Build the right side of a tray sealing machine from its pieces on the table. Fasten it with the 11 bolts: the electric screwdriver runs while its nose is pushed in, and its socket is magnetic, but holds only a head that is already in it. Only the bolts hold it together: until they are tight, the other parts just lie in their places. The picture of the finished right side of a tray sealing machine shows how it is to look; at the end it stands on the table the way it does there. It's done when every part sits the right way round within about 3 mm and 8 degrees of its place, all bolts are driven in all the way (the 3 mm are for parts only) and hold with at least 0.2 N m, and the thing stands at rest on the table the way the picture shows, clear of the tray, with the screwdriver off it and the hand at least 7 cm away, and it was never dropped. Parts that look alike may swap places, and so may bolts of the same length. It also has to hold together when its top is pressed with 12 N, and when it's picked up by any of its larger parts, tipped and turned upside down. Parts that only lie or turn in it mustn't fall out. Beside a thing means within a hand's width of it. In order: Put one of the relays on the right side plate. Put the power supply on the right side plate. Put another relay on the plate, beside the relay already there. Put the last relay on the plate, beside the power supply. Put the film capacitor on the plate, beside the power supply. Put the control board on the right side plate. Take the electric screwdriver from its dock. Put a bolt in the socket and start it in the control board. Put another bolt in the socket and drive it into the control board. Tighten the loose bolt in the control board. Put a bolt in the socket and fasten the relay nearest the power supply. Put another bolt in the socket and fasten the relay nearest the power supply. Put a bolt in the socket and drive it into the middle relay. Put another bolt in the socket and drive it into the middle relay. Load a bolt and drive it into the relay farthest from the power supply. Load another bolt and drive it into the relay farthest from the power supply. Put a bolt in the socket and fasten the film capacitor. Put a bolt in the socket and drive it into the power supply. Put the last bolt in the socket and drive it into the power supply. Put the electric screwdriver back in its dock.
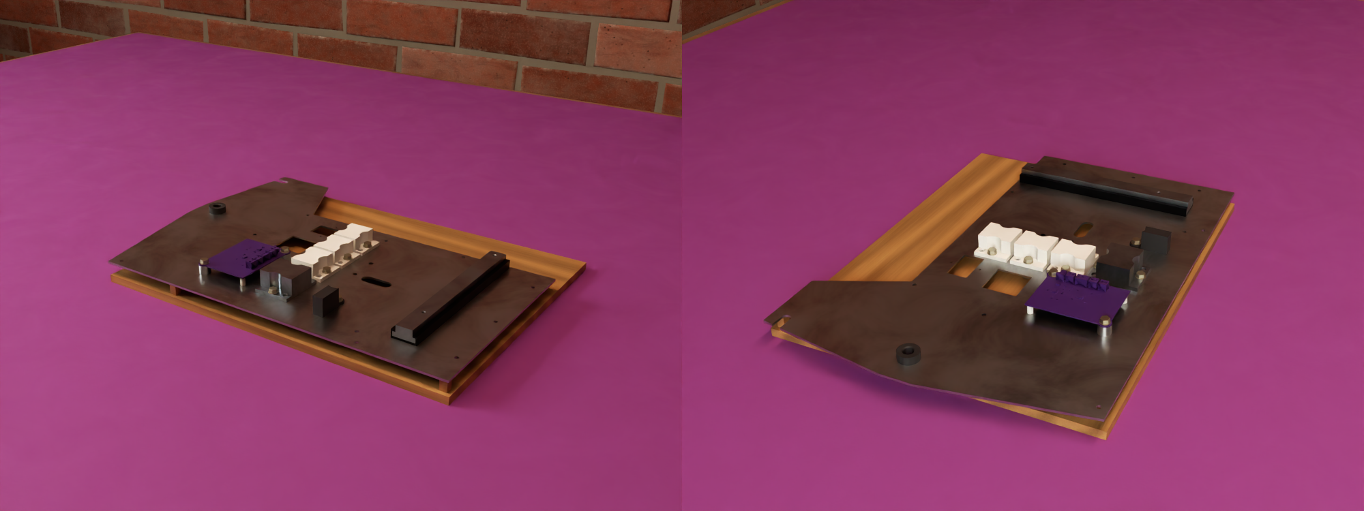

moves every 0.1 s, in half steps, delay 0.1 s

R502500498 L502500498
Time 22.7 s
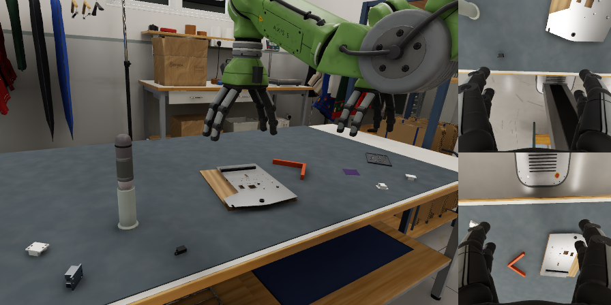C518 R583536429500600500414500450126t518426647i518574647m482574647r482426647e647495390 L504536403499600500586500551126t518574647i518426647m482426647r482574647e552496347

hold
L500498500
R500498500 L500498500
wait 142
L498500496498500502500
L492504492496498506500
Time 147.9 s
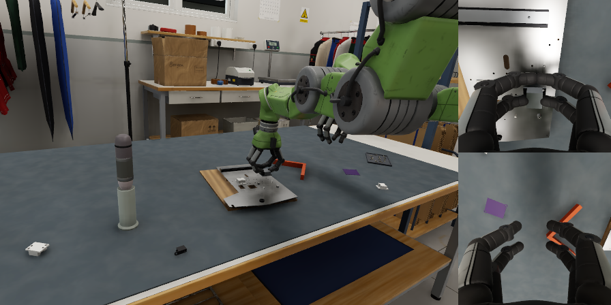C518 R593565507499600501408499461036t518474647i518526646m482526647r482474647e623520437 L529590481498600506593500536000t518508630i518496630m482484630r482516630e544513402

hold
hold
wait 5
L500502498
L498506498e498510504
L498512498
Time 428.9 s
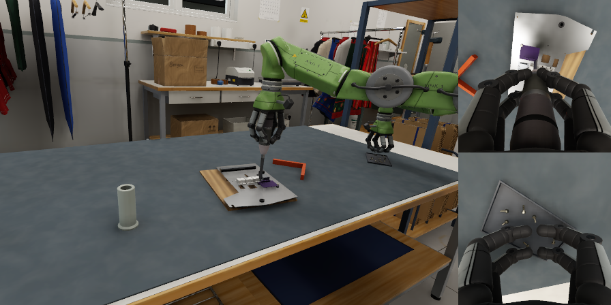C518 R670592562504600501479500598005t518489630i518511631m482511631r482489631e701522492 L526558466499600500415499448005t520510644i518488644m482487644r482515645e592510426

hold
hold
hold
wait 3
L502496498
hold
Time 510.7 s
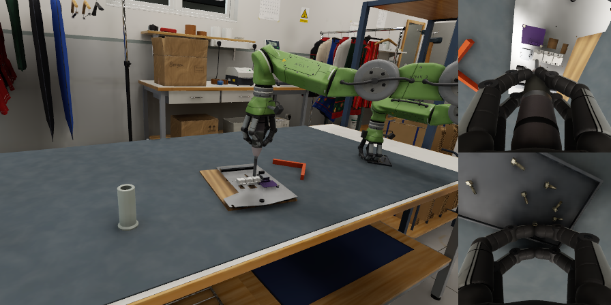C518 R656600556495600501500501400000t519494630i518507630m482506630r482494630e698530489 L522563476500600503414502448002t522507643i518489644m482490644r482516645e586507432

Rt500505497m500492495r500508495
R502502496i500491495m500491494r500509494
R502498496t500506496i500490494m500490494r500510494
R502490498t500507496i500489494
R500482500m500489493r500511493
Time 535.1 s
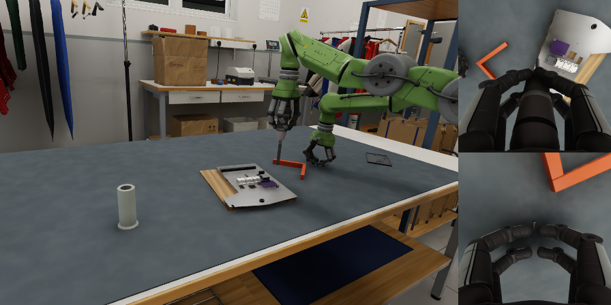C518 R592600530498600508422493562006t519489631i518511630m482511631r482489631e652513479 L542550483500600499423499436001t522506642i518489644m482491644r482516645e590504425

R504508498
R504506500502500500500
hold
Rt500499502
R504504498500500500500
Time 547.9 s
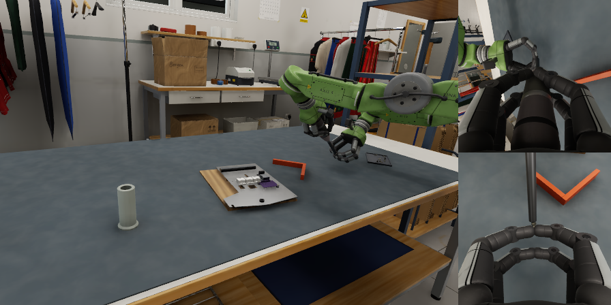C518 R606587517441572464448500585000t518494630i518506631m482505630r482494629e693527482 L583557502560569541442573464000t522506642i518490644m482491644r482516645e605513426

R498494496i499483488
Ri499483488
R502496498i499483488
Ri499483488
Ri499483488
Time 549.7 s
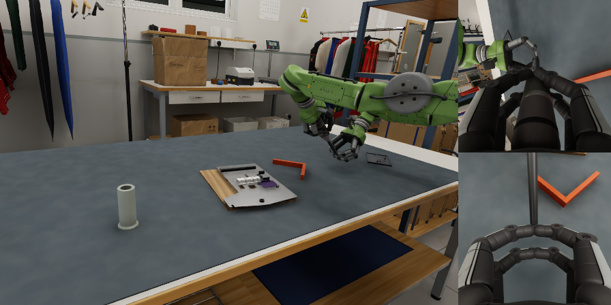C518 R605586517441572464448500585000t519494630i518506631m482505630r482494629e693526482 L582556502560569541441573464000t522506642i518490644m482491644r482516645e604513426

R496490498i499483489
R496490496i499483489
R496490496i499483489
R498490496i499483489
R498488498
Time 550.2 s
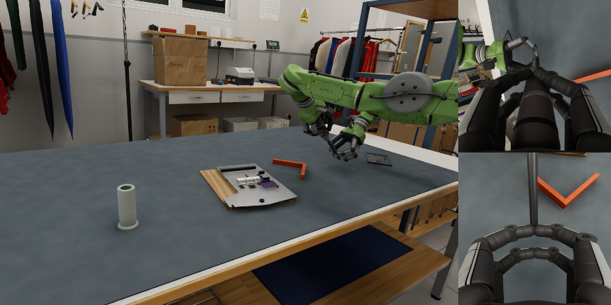C518 R605586516441572464448500585000t519494630i518506631m482505630r482494629e693526482 L582556502560569541441572464000t522506642i518490644m482491644r482516645e604513426

R496488498
hold
hold
hold
hold
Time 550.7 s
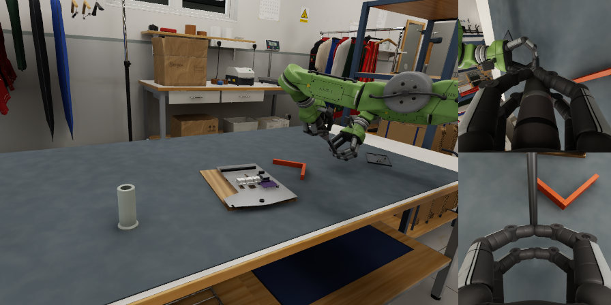C518 R604585516441572464448500585000t519494630i518506630m482505630r482494629e693526482 L582556502560569541442573464000t522506642i518490644m482491644r482516645e604513426

hold
Rt500511491i500486491m500484489r500515490
R500494498t500508493i499490494m500488492r500511493
R502496498t500507494i499492496m500490494r500510494
R504498502t500505496i499495498m500493496r500507497
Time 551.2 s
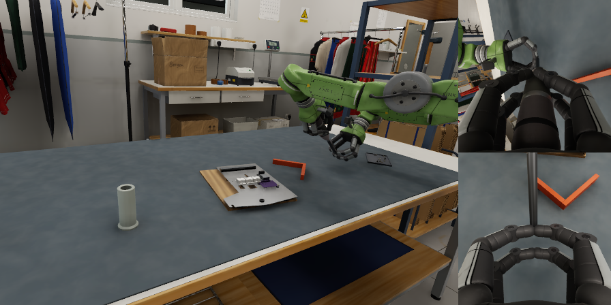C518 R605585516441572464448500585000t519494630i518506630m482505630r482494630e693526482 L582556502560569541442573464000t522506642i518490644m482491644r482516645e604513426

R506500504 L508502500500500500500
R508502504i500496499m500494497r500506497
R510506504t500504496i500497499r500505497
R512510503t500503497i500498499m500495497
R514512503
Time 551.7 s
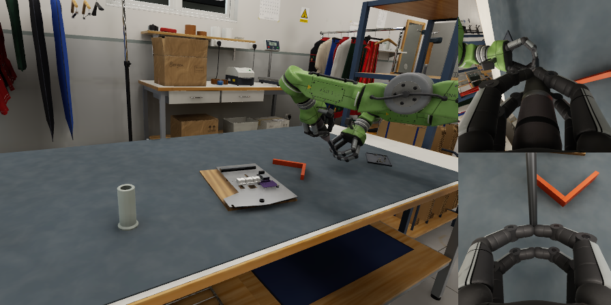C518 R606587517441572464448500585000t519493630i518506631m482505631r482494630e693526482 L583557503560568541442573464000t522506642i518490644m482491643r482516645e605513426

R514508499r500504498
R510502496t500503498r500505498
R506500496t500501500i500496498
R502500498
Ri500497498
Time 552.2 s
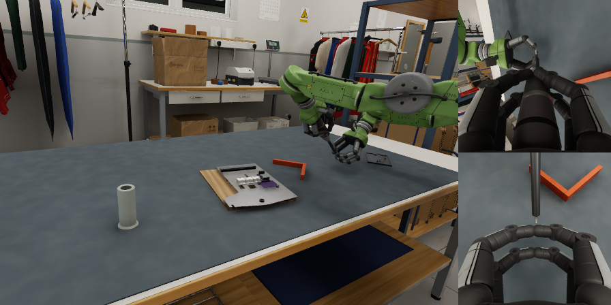C518 R608589517441572464448500585000t519494629i518505630m482505631r482494631e694527481 L583557502560569541442573464000t522506642i518490644m482491644r482516645e605513426

hold
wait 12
R504498500m500496498r500504498
R508496502t500499500i500501499m500499498r500501498
R518492507498502498500t500496501i500505500m500503500r500497500 L498496496
R535492516498506492500t500495502i500506501m500505500r500496500 L492494492498500504500
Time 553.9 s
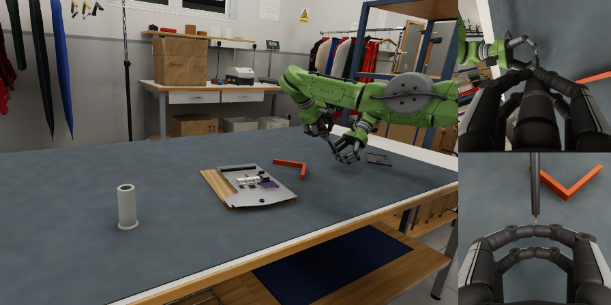C518 R608589518441572464448500585000t519494629i518505630m482506631r482493630e695527482 L583557502560569541442573464000t522506642i518490644m482491644r482516645e605513426

R551494526495510486500 L481490487496500508500
R568496535493518478500 L465486480495500512500
R578498545491526472500 L453482472491500514500
R580502546491530466500 L444480466489500519500
R582502548490534464500 L438480463487500523500
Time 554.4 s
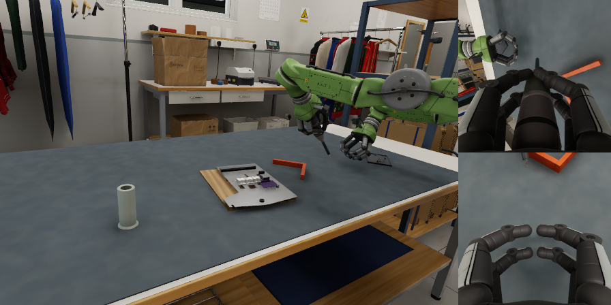C518 R625588528449580469465514593005t519489631i518510631m482511631r482489631e700524484 L573554497553576537435565460000t522506642i518490644m482491644r482516645e601509426

R582502546492536464500 L436482463487500523500
R582502546494536464500 L436482463487500523500
R584502548496536466500 L438484463487500523500
R586500548499538468500 L438486465487500523500
R586498548501540468500e511500514 L436486467487500525500
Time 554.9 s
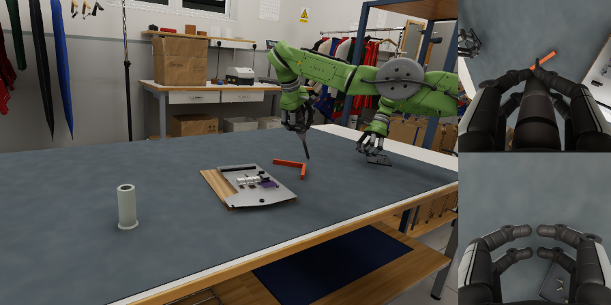C518 R646589540466591477499525597005t519489631i518511631m482511631r482489631e703520486 L557551488538588528425547454000t522506642i518490644m482491644r482516645e596505426

R584500548503540468500 L438488467487500525500
R584504548503540468500 L438490467487500523500
R584506548505542470500 L438488465487500523500
R582508546507542472500e509504518 L442492465487500523500
R576506545509540474500 L444496466487500523500
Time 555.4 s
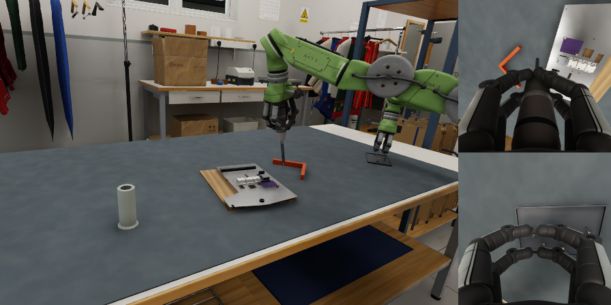C518 R669591554486598487542517589005t519489631i518511631m482511631r482489631e706518490 L538550478519597516417525449000t522506642i518490644m482491644r482516645e591504427

R566504541509536478500 L449504470487500523500
R552500534509528482500 L459508476491500518500
R537502520507518486500 L473518483493500512500
R523500511506510492500 L483520489496500508500
R510500506 L496516494498500506500
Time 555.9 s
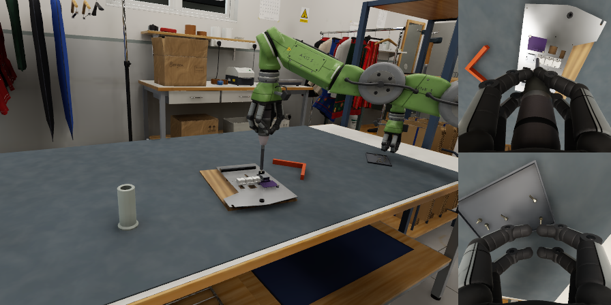C518 R685592564502600496568502573005t519489631i518511631m482511631r482489631e708519493 L525552471503600506415506448000t522506642i518490644m482491644r482516645e588509428

R504500500 L502510496
R502498498500500500500
hold
hold
hold
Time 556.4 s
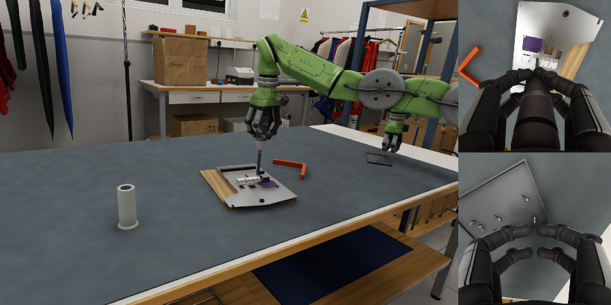C518 R686592565503600497569500572005t519489631i518511631m482511631r482489631e708519494 L524555470501600505415503448000t522506642i518490644m482491644r482516645e588512428

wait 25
L504498498
L504502498
L504506498
L504510500
L504510500
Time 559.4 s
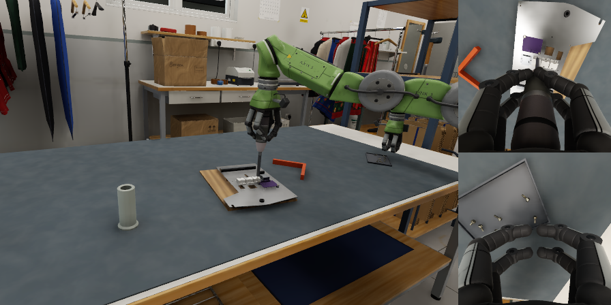C518 R686592565503600497569500572005t519489631i518511631m482511631r482489631e708519494 L524557470501600505415503448000t522506642i518490644m482491644r482516645e588513428

L504506498
L504500498
hold
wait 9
L502496500
hold
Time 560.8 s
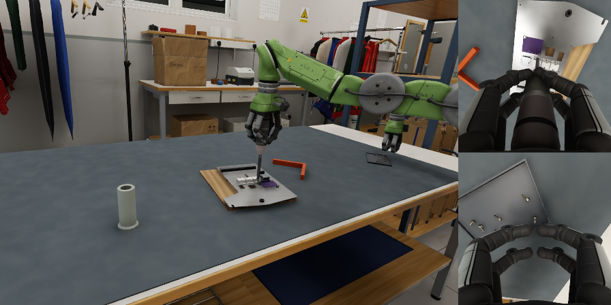C518 R686592565503600497569500572005t519489631i518511631m482511631r482489631e708519494 L524559470501600505415503448000t522506642i518490644m482491644r482516645e589514427

hold
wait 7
L502498498
L502504498
L504508498
L504510498
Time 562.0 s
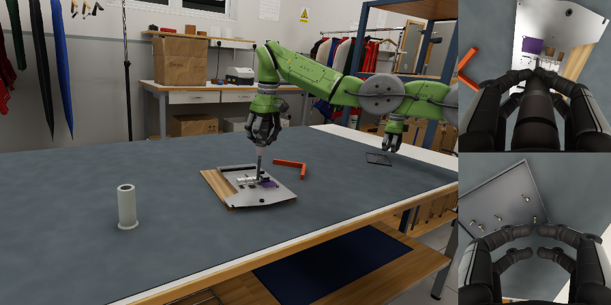C518 R686592565503600497569500572005t519489631i518511631m482511631r482489631e708519494 L524560470501600505415503448000t522506642i518490644m482491644r482516645e589515427

L502510500
L502512500
hold
L502510498
hold
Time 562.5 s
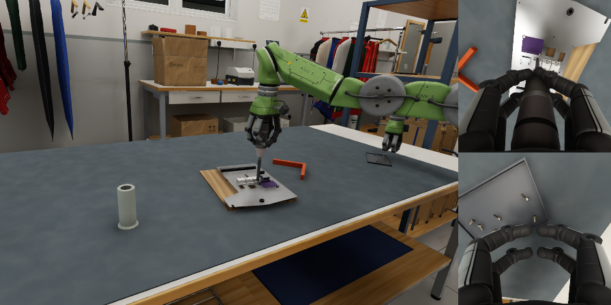C518 R687592565503600497569500572005t519489631i518511631m482511631r482489631e708519494 L524562471500600505415503448000t522506642i518490644m482491644r482516645e589516428

L504510498
L504510498
hold
hold
hold
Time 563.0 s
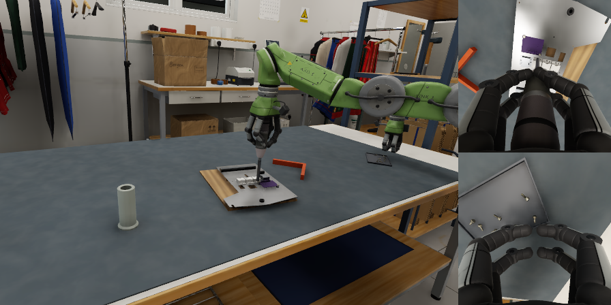C518 R687592565503600497569500572005t519489631i518511631m482511631r482489631e708519494 L524562471500600505415503448000t522506642i518490644m482491644r482516645e589516427

hold
L502510496e502488498
Re500500502
R502500500
R502508498 L504514498
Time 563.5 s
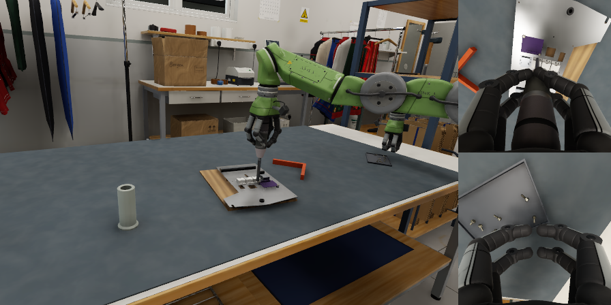C518 R687592565503600497569500572005t519489631i518511631m482511631r482489631e708518494 L524562470500600505415503448000t522506642i518490644m482491643r482516645e589514427

R500508500e500514502
R502518498
R504524500
R502526502
R500524498
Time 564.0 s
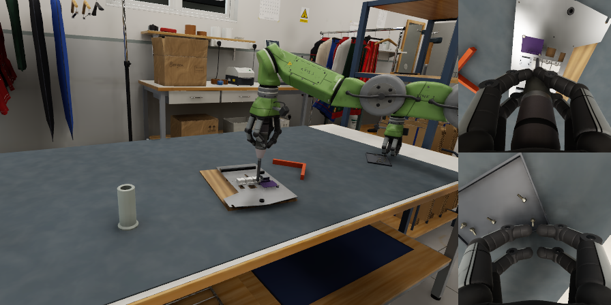C518 R687597565503600497569500572005t519489631i518511631m482511631r482489631e708522494 L524562471500600505415503448000t522505642i518490644m482491644r482516645e589515427

R500516498
R502512498
L502512496
hold
R500506496i500502501
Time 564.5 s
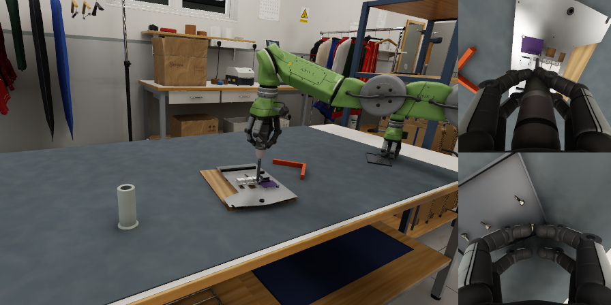C518 R687600565503600497569500572004t519489631i518510630m482511631r482489631e708523495 L524563470500600505415503448000t522505642i518490644m482491643r482516645e589516427

Rt500506500i500496501m500495500r500505500
Ri500497501 L504512498
Ri500497501m500495500r500505500
Rt500500499i500500501m500499499r500501499 L502514498
Rt500502498i500496498m500496497r500504497
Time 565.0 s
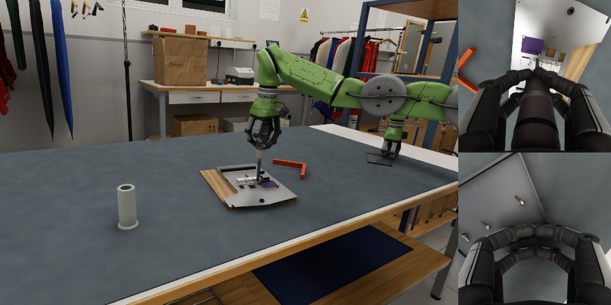C518 R687600565503600498569500572000t519494631i518508630m482507631r482493631e708523494 L524563470500600506415503448000t522505642i518490644m482491643r482516645e589516427

Rt500503497m500495496
Ri500495498r500505497
Rt500504498m500495497r500505497
Ri500494498m500494497r500506497
Rt500505497i500493497m500493496r500507496 L504512498
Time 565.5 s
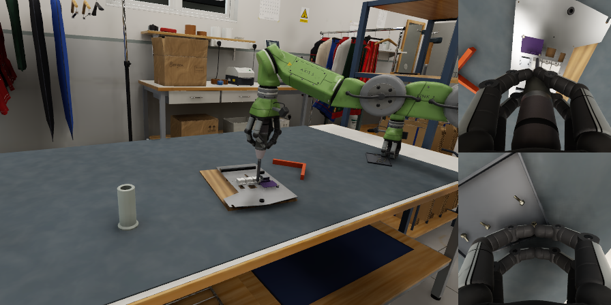C518 R687600565503600498569500572000t519494630i518507629m482506630r482494630e708523494 L524563470500600505415503448000t522505642i518490644m482491643r482516645e589516427

Ri500492496m500492496
Rt500506496m500492495r500508495
R500502496t499507496i500491496m500491495r500509495
R500498496t499507495i500490495m500490494r500510494
R500492498t500508495i500489494m500489494r500511494e500508500 L502512498t496492495
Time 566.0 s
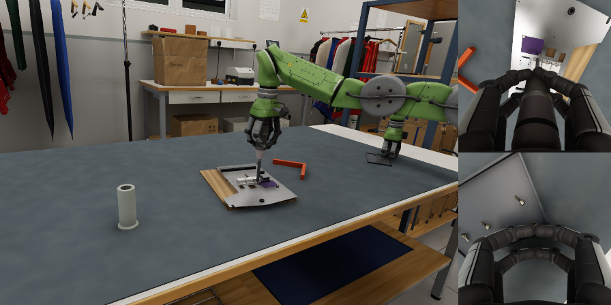C518 R687600565503600497569500572000t518494631i518507630m482506630r482494630e708523494 L524563470500600506415503447000t522505642i518490644m482491643r482516645e589516427

R502484500t500508494i500488493m500488493r500512493
R502478500t500509494i500487492
R498474500i500486492m500487492r500513492
R498482498 L504514496
R500488498
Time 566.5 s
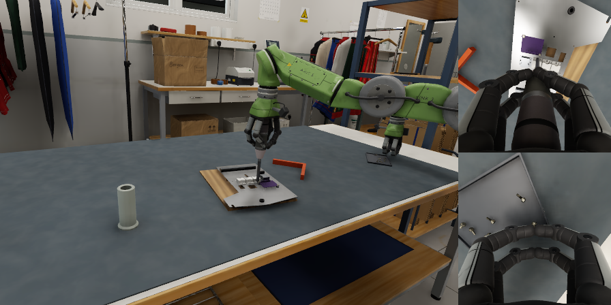C518 R687595565503600497569500572000t518494631i518507630m482506630r482494630e708523494 L524563471500600505415503448000t522505641i518490643m482491643r482517645e589516427

R502494498m500487491
hold
hold
hold
hold
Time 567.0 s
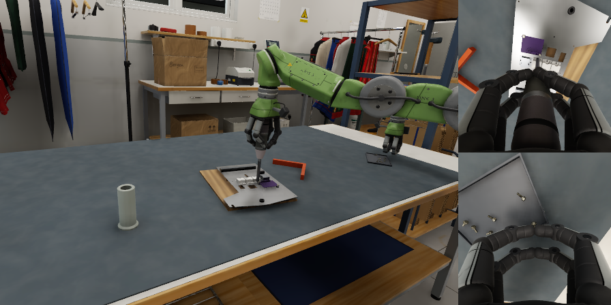C518 R688594565503600497569500572000t518494631i518507630m482506630r482494630e708522494 L524563471500600506415503448000t522505641i518490643m482491643r482517645e589516427

hold
L502510496
L502500496
Ri499487491 L504484496
R500498498i499487491 L504470498
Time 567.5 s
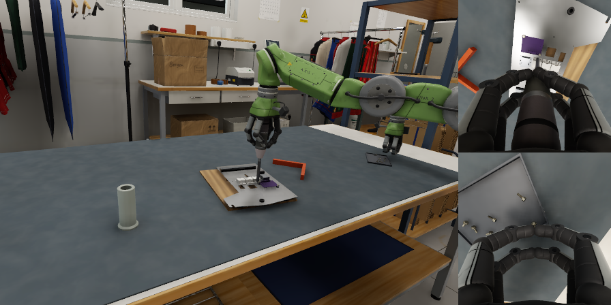C518 R687594565503600497569500572000t518494631i518507630m482506630r482494630e708522494 L524562470500600505415503448000t522505642i518490644m482491643r482517645e589516427

Ri499486491 L502462498
Ri499486491 L502466498
Ri499486491 L504482498
Ri499486491
Ri499486491
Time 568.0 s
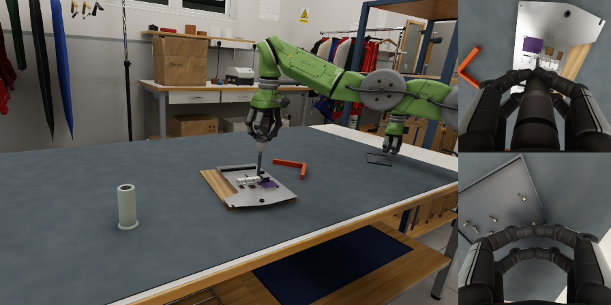C518 R687594565503600497569500572000t518494631i518507630m482506630r482494630e708522494 L525557470501600505415503448000t522505642i518490644m482491643r482516645e589512427

Ri499486491
Ri499486491 L502494498
Ri499486491
Ri499486491
Ri499486490
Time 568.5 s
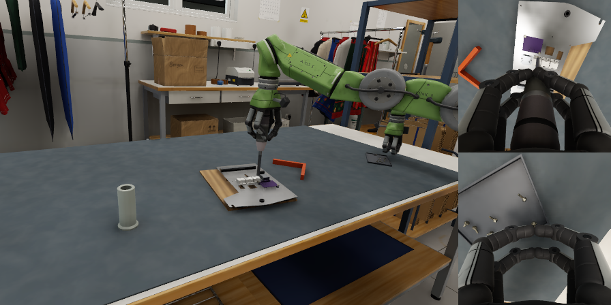C518 R687594565503600497569500572000t518494631i518507630m482506630r482494630e708522494 L524556470501600505415503448000t522505642i518490644m482491643r482517645e589512428

Ri499486490
Ri499486490
Ri499486490
Ri499486490
Ri499486490
Ri498486490
Ri498486490
Ri498486490
Ri498486490
Ri498486490
Ri498486490
Ri498486490
Ri498486490
Ri498486490
Ri498486490
Ri498486490
Ri498486490
Ri498486490
Ri498486490
Ri498486490
Ri498486490
Ri498486490
Rt501509493i498486490
Ri498486490
Ri497486490
Ri497486491
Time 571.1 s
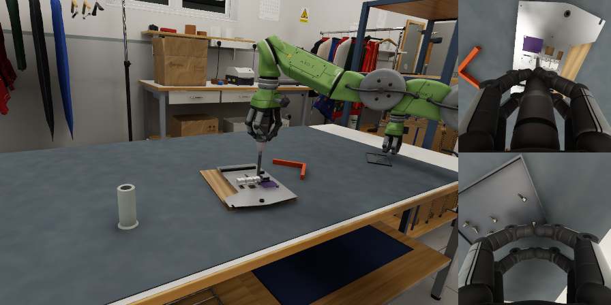C518 R687594565503600497569500572000t519494631i518507630m482506630r482494630e708522494 L524556470501600505415503448000t522505642i518490644m482491643r482517645e589512428

Ri497486491
Rt499509494i498486491
Ri498486491
Ri498486490
Ri498486490
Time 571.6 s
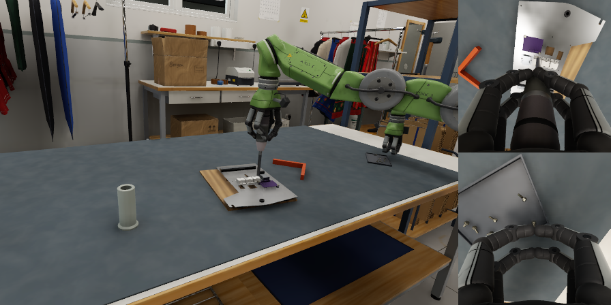C518 R687594565503600497569500572000t519494631i518507630m482506630r482494630e708522494 L524556470501600505415503448000t522505642i518490644m482491643r482517645e589512428

Ri498486490
Ri498486490
Ri498486490
Ri497486490
Ri497486490
Ri497486490
Ri497486490
Ri497486490
Ri497486490
Ri497486490
Ri497486490
Ri497486490
Ri497486490
Ri497486490
Ri497486490
Ri497486490
Ri497486490
Ri497486490
Ri497486490
Ri497486490
Ri497486490
Ri497486490
Ri497486490
Ri497486490
Ri497486490
Ri497486490
Ri497486490
Ri497486490
Ri497486490
Ri497486490
Ri497486490
Ri497486490
Ri497486490
Ri497486490
Ri497486490
Ri496486490
Ri496486490
Ri496486490
R500498498500500502500i496486490 L504496500
R492492494500496504500i496486490 L510494504502500498500
R481486489498490508500i496486490 L520492507504500494500
R465478484497482512500i496486490 L537490514507500488500
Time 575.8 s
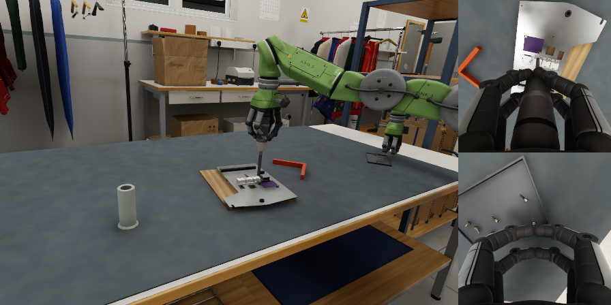C518 R686594565502600497569501573000t518494631i518507630m482506630r482494630e708522493 L525556471501600506415504448000t522505642i518490644m482491643r482517645e589512428

R449468478497474516500i496486490 L549490520511500483500
R437464469497468522500i496486490 L557490525511500481500
R426462463497464526500i496486490 L561490529513500477500
R422468461499460528500i496486490 L564488533515500477500
R420478457499458530500i496486490 L566490533515500477500
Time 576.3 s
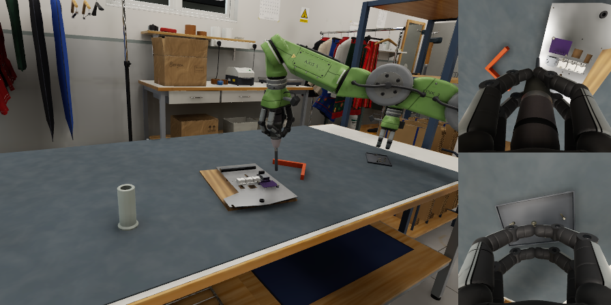C518 R671586558487599493547512588000t518494631i518507630m482506630r482494630e707520490 L538555478516597515417522449000t522505642i518490644m482491643r482517645e592509427

R418488454499458530500i496486490 L568494533513500475500
R418496450499458532500i496486490 L568496533513500475500e510510502
R418500450501456532500i496486490 L566498533515500477500
R418502448502456534500i496486490 L565500531515500477500
R418500448504458536500i496486490 L567500531513500475500
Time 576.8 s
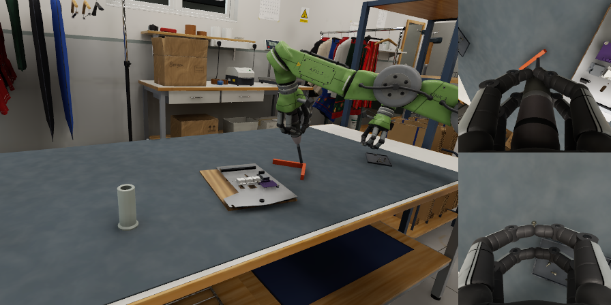C518 R647583545465592484504519598000t518494631i518507630m482506630r482494630e704523486 L556554488536589528424545453000t522505642i518490644m482491643r482517645e597510426

R421508443504460536500i496486490 L570504533513500475500
R423518441506460536500i496486490 L570502537515500477500
R429530441506462534500i496486490 L568504537513500477500
R437532445505468532500i496486490 L562506533511502479500
R444528452505474526500i496486490 L553506528511502483500
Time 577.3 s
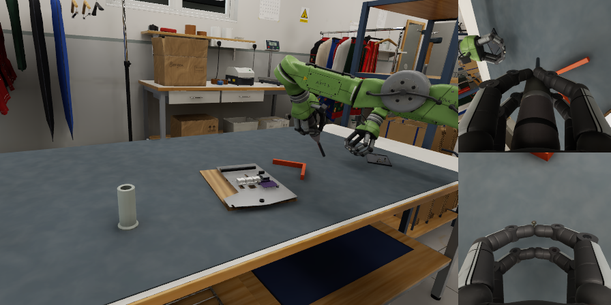C518 R625587529447579470462509592000t518494631i518507630m482506630r482494630e700529483 L574555498553575539436566460000t522505642i518490644m482491643r482517645e602513426

R454516462505482518500i496486490 L537502518507500488500
R465502472503490512500i496486490 L522500507504500492500
R471492477i496486490 L512496501
R477490481i496486490
R481488485i496486490
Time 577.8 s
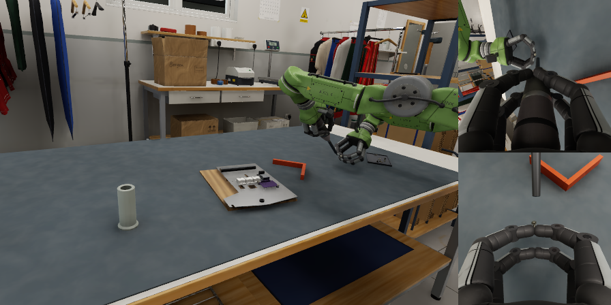C518 R613590520441572464448500585000t518494631i518507630m482506630r482494630e697533482 L583557503561567542443574465000t522505642i518490644m482491643r482517645e605515426

R485490487i496486490
R490492490i496486490
R496496494i496486490
Ri496486490
Ri495486490
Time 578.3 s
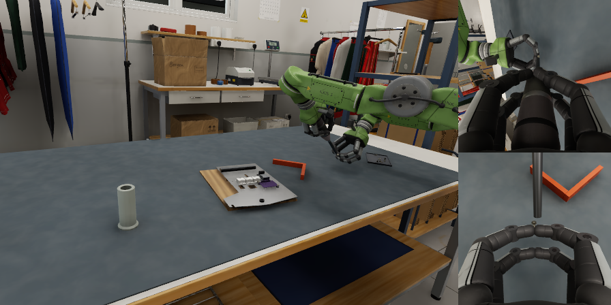C518 R608588517441572464448500585000t518494631i518507630m482506630r482494630e695532481 L583557503561567542443574465000t522505642i518490644m482491643r482517645e604515426

Ri495486490
Ri495486490
Ri495486490
Rt501512492i496483488m500483489r500517489
Rt501512491i496482487m500483488r500517488
Rt500513491i496482487m500482488r500518488
Ri496481486m500482487r500518487
